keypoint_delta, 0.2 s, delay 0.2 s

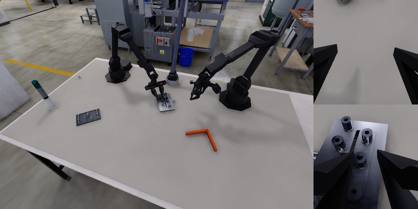R 10 689 756, 33 61 -72, -91 0 -41, 27. L 211 625 699, -30 95 10, 33 0 94, 66. Camera 738, -1 71 71, 100 2 0

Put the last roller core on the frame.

R453480528497502497469509502 L500500500500500500500500500
